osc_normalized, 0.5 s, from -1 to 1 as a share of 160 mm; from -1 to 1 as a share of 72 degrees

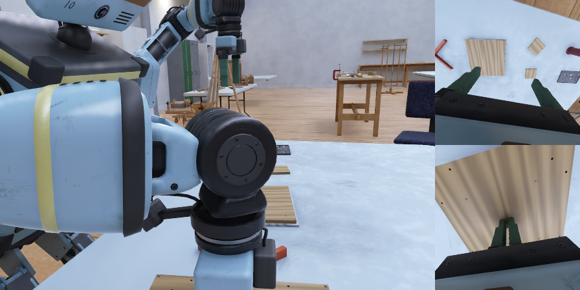R 564 -339 102, -1 0 -100, -18 98 0, 7. L 387 320 334, 0 1 -100, 0 100 1, 110. Base. Camera 649 -608 385, -31 92 -24, 95 31 -4

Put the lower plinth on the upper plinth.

[0.005, 0.001, 0.002, 0.000, 0.000, 0.000, 1.00, 0.000, 0.000, 0.000, 0.000, 0.000, 0.000, -1.00, -0.025, 0.275, 0.000]
